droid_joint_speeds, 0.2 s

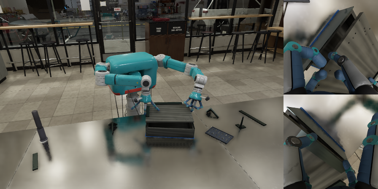R joints 98 35 -80 80 99 -88 -89, 513 -93 127, -2 -4 -100, -89 45 -1, 78, tips 0 -44 123, 92 0 112, 0 48 124, -91 0 113. L joints 81 43 -58 58 -85 75 -1, 653 191 127, 20 -39 -90, 83 -43 37, 7, tips 0 1 124, 19 0 91, 0 -19 91, -19 0 91. Torso joints 338. Base. Camera 1509 -530 793, -83 34 -45, 40 92 -3

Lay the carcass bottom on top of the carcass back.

[0.01, -0.11, -0.01, -0.21, 0.00, -0.02, 0.01, 0.37, 0.000, 0.000, 0.000, 0.000, 0.000, 0.000, 0.000, 0.000, 0.000, 0.000, 0.000, 0.000, 0.08, -0.22, 0.02, -0.57, 0.08, 0.07, -0.47, 0.93, 0.000, 0.000, 0.000, 0.000, 0.000, 0.000, 0.000, 0.000, 0.000, 0.000, 0.000, 0.000, 0.000, 0.000, 0.000, 0.00]
